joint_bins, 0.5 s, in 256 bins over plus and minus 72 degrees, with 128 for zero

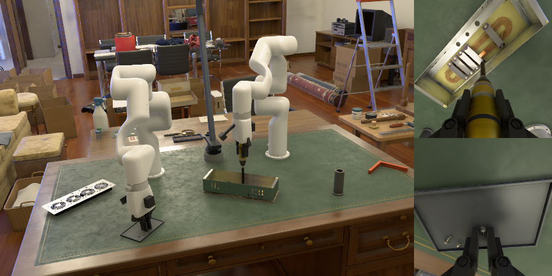R joints -6 22 -4 127 12 28 120, 549 -405 30, 8 6 -99, -64 77 0, 11. L joints 20 -10 24 135 5 54 -38, 349 44 184, 0 -1 -100, -98 -20 0, 32. Camera 1867 -446 856, -91 20 -36, 24 97 -5

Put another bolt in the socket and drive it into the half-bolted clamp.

128 129 128 127 128 128 128 31 128 129 128 128 128 128 128 0
